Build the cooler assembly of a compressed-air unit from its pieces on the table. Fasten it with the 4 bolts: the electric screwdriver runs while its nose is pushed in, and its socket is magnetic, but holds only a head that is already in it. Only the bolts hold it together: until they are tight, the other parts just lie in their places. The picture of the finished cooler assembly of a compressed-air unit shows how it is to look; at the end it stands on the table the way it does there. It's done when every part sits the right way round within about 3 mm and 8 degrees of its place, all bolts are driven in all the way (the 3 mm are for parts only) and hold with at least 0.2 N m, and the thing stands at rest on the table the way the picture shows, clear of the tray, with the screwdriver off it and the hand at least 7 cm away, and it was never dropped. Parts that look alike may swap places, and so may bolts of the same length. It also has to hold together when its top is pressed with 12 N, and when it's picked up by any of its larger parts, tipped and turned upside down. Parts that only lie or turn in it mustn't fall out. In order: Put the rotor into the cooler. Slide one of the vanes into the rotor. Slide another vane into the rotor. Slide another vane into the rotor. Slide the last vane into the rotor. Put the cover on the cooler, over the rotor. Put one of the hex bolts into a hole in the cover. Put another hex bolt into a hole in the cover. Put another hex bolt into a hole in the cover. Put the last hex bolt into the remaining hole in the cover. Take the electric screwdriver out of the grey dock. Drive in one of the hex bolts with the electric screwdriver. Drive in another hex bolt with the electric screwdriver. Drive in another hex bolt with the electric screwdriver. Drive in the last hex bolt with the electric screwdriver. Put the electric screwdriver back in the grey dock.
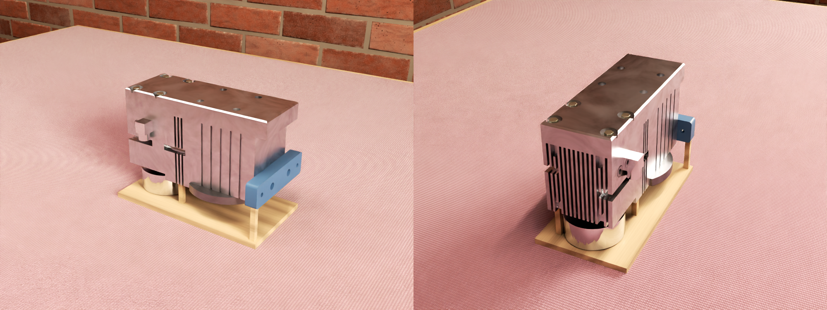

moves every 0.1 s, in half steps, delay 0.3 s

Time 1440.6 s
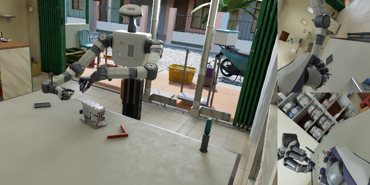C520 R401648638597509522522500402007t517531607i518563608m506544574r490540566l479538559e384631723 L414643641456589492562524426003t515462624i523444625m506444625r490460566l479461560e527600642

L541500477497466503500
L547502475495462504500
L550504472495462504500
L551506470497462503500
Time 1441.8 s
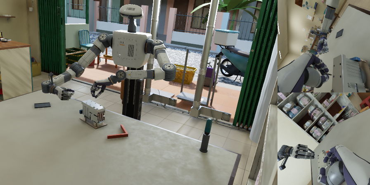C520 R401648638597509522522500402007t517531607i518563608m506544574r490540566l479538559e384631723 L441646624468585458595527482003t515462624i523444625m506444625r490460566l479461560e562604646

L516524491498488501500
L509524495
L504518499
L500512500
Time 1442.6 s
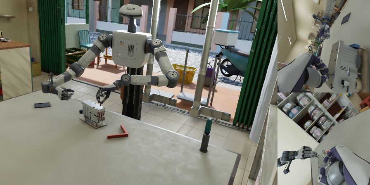C520 R401648638597509522522500402007t517531607i518563608m506544574r490540566l479538559e384631723 L449653619475583450596528499003t515462624i523444625m506444625r490460566l479461560e566614652

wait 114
L501502502
L501504502
L501506502
hold
hold
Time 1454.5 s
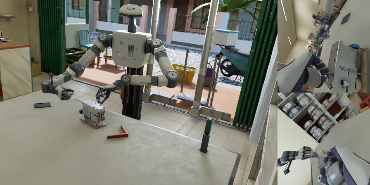C520 R401648638597509522522500402007t517531607i518563608m506544574r490540566l479538559e384631723 L449653619475583450596528499003t515462624i523444625m506444625r490460566l479461560e566614652

hold
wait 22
R500504500 L500504500
R500508500e496504501 L500508500
R500510500 L500510500
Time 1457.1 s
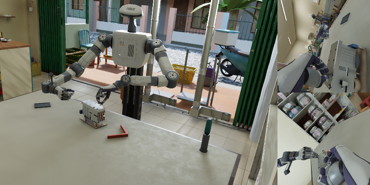C520 R401648638597509522522500402007t517531607i518563608m506544574r490540566l479538559e384631723 L449654620475583450596528499003t515462624i523444625m506444625r490460566l479461560e566614652

L500506500
hold
hold
hold
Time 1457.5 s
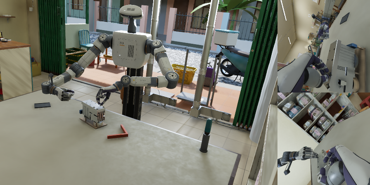C520 R401650638597509522522501402007t517531607i518563608m506544574r490540566l479538559e383631723 L449656620475583450596528499003t515462624i523444625m506444625r490460566l479461560e566615652

hold
hold
hold
hold
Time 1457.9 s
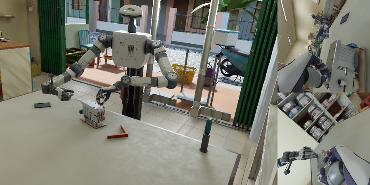C520 R401650638597509522522500402007t517531607i518563608m506544574r490540566l479538559e383631723 L449656620475583450596528499003t515462624i523444625m506444625r490460566l479461560e566615652

hold
hold
hold
hold
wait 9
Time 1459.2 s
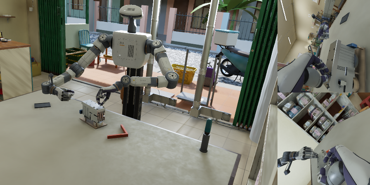C520 R401650638597509522522500402007t517531607i518563608m506544574r490540566l479538559e383631723 L449656620475583450596528499003t515462624i523444625m506444625r490460566l479461560e566615652

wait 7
L500502500
L499504498
L500504500
L500504500
hold
Lt500508500i500494500m500494500
Lt500509500
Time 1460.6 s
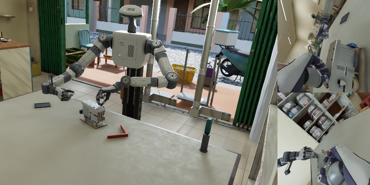C520 R401650638597509522522500402007t517531607i518563608m506544574r490540566l479538559e383631723 L449656620475583450596528499003t515462624i523444625m506444625r490460566l479461560e566616653

Lt500510500i500495500m500495500
Lt501509501
hold
Lt501502501
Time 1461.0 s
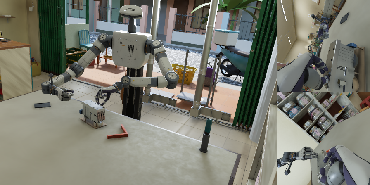C520 R401650638597509522522500402007t517531607i518563608m506544574r490540566l479539559e383631723 L449656620475583450596528499013t514467623i523439625m506438625r490460566l479461560e566616653

L500494500t500497500
L500484500t500496500
L498466501
L500444500
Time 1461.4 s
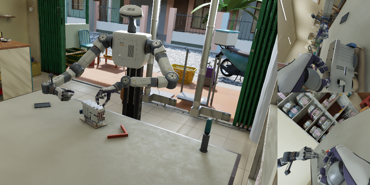C520 R401650638597509522522500402007t517531607i518563608m506544574r490540566l479539559e383631723 L449656620475583450596528499019t515472625i523438625m506438625r490460566l479461560e566616653

L502444499
L502466499
hold
hold
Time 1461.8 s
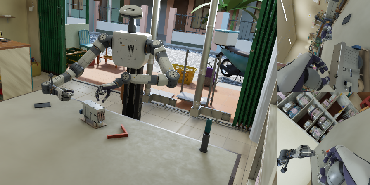C520 R401650638597509522522500402007t517531607i518563608m506544574r490540566l479539559e383631723 L449647619475583450596528499016t515469624i523438625m506438625r490460566l479461560e566611650

hold
hold
hold
hold
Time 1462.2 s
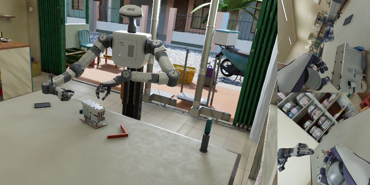C520 R401650638597509522522500402007t517531607i518563608m506544574r490540566l479539559e383631723 L449646619475583450596528499016t515469624i523438625m506438625r490460566l479461560e566611650

hold
hold
hold
hold
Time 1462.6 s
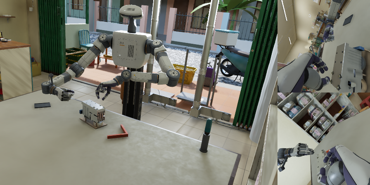C520 R401650638597509522522500402007t517531607i518563608m506544574r490540566l479539559e383631723 L449646619475583450596528499016t515469624i523438625m506438625r490460566l479461560e566611650

hold
hold
hold
hold
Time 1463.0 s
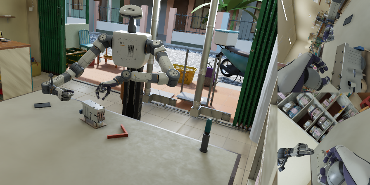C520 R401650638597509522522500402007t517531607i518563608m506544574r490540566l479539559e383631723 L449646619475583450596528499016t515469624i523438625m506438625r490460566l479461560e566611650

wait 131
R501498502 L501498502
R499484509 L505488503
R497466518 L511478503
R497448526 L522464504502498499500
R497436530 L537454505504496499500e534464494
R496440528 L556452506508494498500
R497454524 L576460508512490498500
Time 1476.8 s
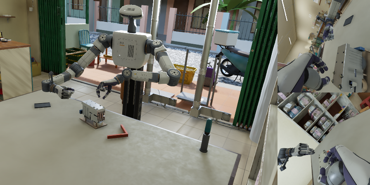C520 R401643641597509522522501402007t517531607i518563608m506544574r490540566l479539559e381632728 L451642620475583451596528499016t515469624i523438625m506438625r490460566l479461560e569608650

R500472513 L588470508514486498500
R501490504 L597482510516484497500
L599486509520484496500
L599486509520484496500
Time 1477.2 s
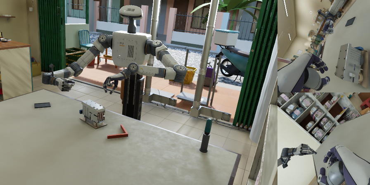C520 R400634646597509522522501402007t517531607i518563608m506544574r490540566l479539559e378633735 L466633622479587455596527508016t515469624i523438625m506438625r490460566l479461560e581600652

L599484509520482496500
L599486509519482494500
L599488509519484494500
L601490509520484496500
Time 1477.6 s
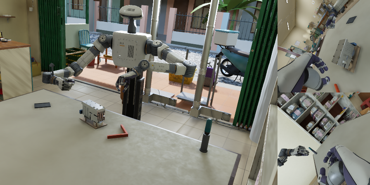C520 R400633646597509522522501402007t517531607i518563608m506544574r490540566l479539559e378633735 L484631624485592463595523521016t515469624i523438625m506438625r490460566l479461560e594594659

L599486507518482497500
L600484507518482497500
L599484507520484496500
L600486507520484496500
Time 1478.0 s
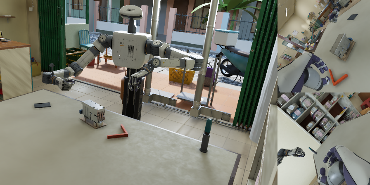C520 R400634646597509522522501402007t517531607i518563608m506544574r490540566l479539559e378633735 L508628627492597476592516537016t515469624i523438625m506438625r490460566l479461560e611582675

L599488507520482496500
L599490507520482496500
L588488508517486495500
L575488506513488496500
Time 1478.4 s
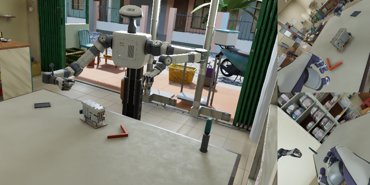C520 R400633646597509522522500402007t517531607i518563608m506544574r490540566l479539559e378633735 L526625629496599487587510548016t515469624i523438625m506438625r490460566l479461560e618575687

R500500500 L556492504510490497500e509488537
L537496503508494498500
L519498500
hold
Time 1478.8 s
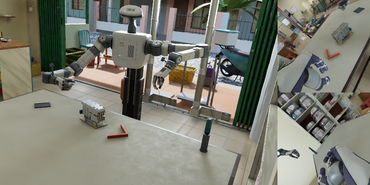C520 R400633646597509522522500402007t517531607i518563608m506544574r490540566l479539559e378633735 L544623631500600498582502557016t515469624i523438625m506438625r490460566l479461560e622567700

hold
hold
hold
hold
hold
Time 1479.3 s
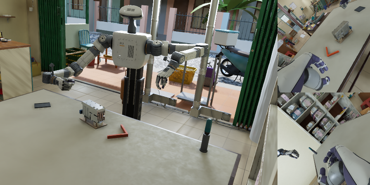C520 R400633646597509522522500402007t517531607i518563608m506544574r490540566l479539559e378633735 L547623631500600500581500558016t515469624i523438625m506438625r490460566l479461560e623567703

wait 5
B501502501
B502508504
B503517508
B505527512
B507536516
B509544521
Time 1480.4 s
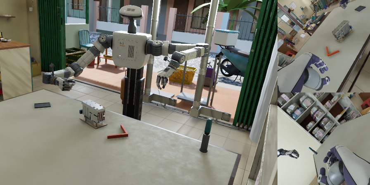C520 R404634644597509523523500403007t517531607i518563608m506544574r490540566l479539559e381633732 L550622630501600500580499559016t515469624i523438625m506438625r490460566l479461560e627567703

L504502499 B511550524
B513556527
B515561529
B518564530
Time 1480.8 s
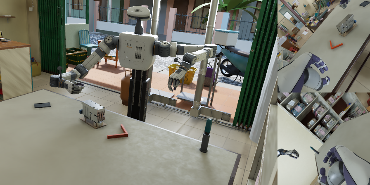C520 R423633632596509528528500404007t517531607i518563608m506544574r490540566l479539559e393633721 L570622626501600500577500563016t515469624i523438625m506438625r490460566l479461560e639567702

B520566532
B522567532
B524567533
B525565532
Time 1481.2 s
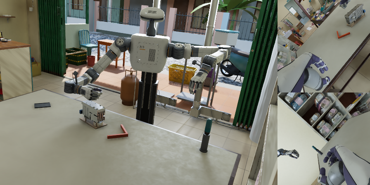C520 R462633609592509537537501407007t517531607i518563608m506544574r490540566l479539559e425633693 L609623617500600500571500570016t515469624i523438625m506438625r490460566l479461560e673567700

B525562531
B525557529
B525553527
B522546524
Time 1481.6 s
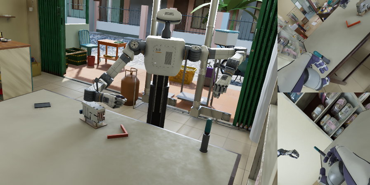C520 R500633588588509546546501411007t517531607i518563608m506544574r490540566l479539559e455633668 L645623610500600500564500577016t515469624i523438625m506438625r490460566l479461560e701567699

B520539520
B517531516
B513524513
B509516509
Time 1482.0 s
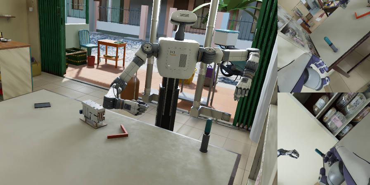C520 R529633572585509552552501415007t517531607i518563608m506544574r490540566l479539559e479633649 L673623605500600500558500581016t515469624i523438625m506438625r490460566l479461560e721567698

B505508504
hold
hold
hold
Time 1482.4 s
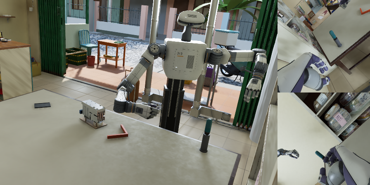C520 R540633567583509554555501416007t517531607i518563608m506544574r490540566l479539559e487633643 L683623604500600500556500583016t515469624i523438625m506438625r490460566l479461560e728567698

hold
hold
hold
hold
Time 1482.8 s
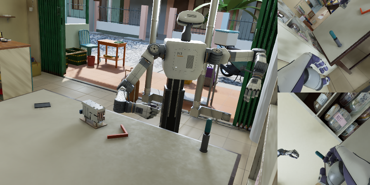C520 R539633567584509554554500416007t517531607i518563608m506544574r490540566l479539559e487633643 L682622604501600500556500583016t515469624i523438625m506438625r490460566l479461560e729567697

hold
hold
hold
hold
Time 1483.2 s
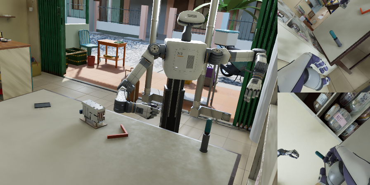C520 R539633567584509554554500416007t517531607i518563608m506544574r490540566l479539559e488633642 L682623604500600500556500583016t515469624i523438625m506438625r490460566l479461560e729567697

hold
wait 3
R500498500 L500498500
Re496512499 Le501516502
Re494522500 Le501528502
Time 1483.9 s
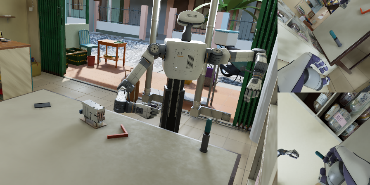C520 R540633567584509554554500416007t517531607i518563608m506544574r490540566l479539559e488633642 L682623604500600500556500583016t515469624i523438625m506438625r490460566l479461560e729567697

Re491528499 Le501536502
Re491526499 Le500534500
R500500500e493526498 Le500532500
R500500500 L500500500e500526500
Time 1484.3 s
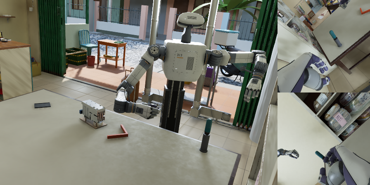C520 R540633567584509554554500416007t517531607i518563608m506544574r490540566l479539559e486636642 L682622604500600500556500583016t515469624i523438625m506438625r490460566l479461560e729571698

R500500500 L500502500
hold
hold
hold
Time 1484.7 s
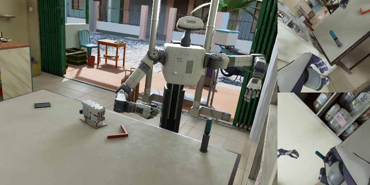C520 R540633567584509554554501416007t517531607i518563608m506544574r490540566l479539559e485640642 L682622604500600500556500583016t515469624i523438625m506438625r490460566l479461560e729576698

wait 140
Rt506503501i500501500m500500501
Rt526515502i501507500m500503510r500501505l500501502
Rt542531495i502511499m499514523r499507518l499502508
Rt541545482i503514498m499528528r497522532l494511521
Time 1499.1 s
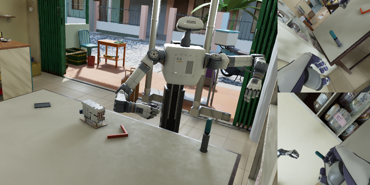C520 R540633567584509554554501416007t518531607i518563608m506544574r490540566l479539559e485641642 L682623604500600500556500583016t515469624i523438625m506438625r490460566l479461560e729576698

Rt521551470i503510498m499534525r497534532l491522526
Ri503507498m500521513r498529519l489524521
Rt497518486i502503499m500514506r500517506l493517509
Rt497506495r500507502l498509503
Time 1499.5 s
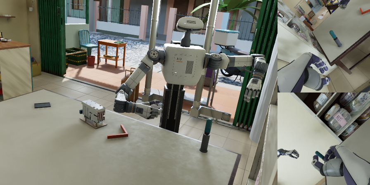C520 R540633567584509554554501416000t561559603i520574606m505557597r489547586l479542570e485641642 L682623604500600500556500583016t515469624i523438625m506438625r490460566l479461560e729576698

Rt498501500r500503501l500504501
Rm500502500l500502501
hold
hold
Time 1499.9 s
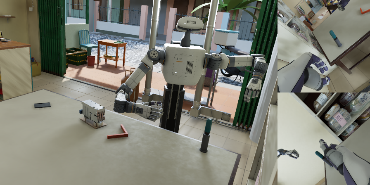C520 R540633567584509554554501416000t566595578i523580605m505583611r487577606l468567591e485641642 L682623604500600500556500583016t515469624i523438625m506438625r490460566l479461560e729576698

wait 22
R506500498
R516500497500502500500
R533500492499506498500
R555498487499510498500
